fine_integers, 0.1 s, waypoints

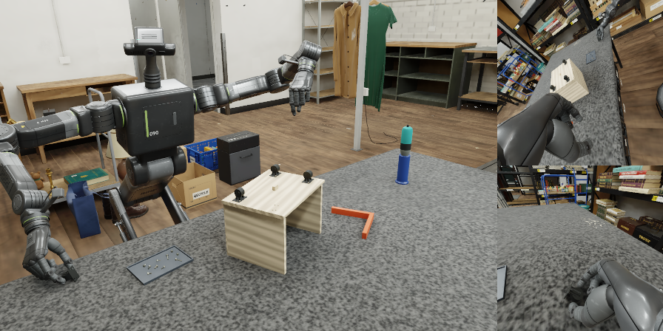R 563 -492 16, 37 44 -82, 76 -65 0, 17, tips 15 25 124, 15 70 124, 7 44 73, -10 40 65, -21 39 59. L 479 367 285, 0 0 -100, -50 87 0, 22, tips 15 -21 124, 15 -72 126, 7 -44 74, -10 -40 66, -22 -39 59. Base. Camera 1514 -562 600, -77 53 -35, 58 82 -4
56262,-49188,1607,-25216,-11656,-7945,1713,1531,2482,12366,1539,7004,12446,667,4387,7263,-998,4016,6466,-2112,3921,5853,47918,36672,28524,8106,-30310,15,2162,1506,-2131,12427,1478,-7215,12571,666,-4370,7372,-966,-4042,6625,-2163,-3914,5915,0,0,0

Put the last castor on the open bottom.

56300,-49223,1542,-25188,-11585,-7914,2451,1533,1930,12414,1513,7437,12495,565,4386,7402,-998,4012,6667,-2029,3886,5950,47862,36678,28558,8108,-30300,24,2086,1516,-2109,12429,1472,-7203,12572,662,-4372,7384,-971,-4050,6625,-2151,-3945,5874,30,4,0
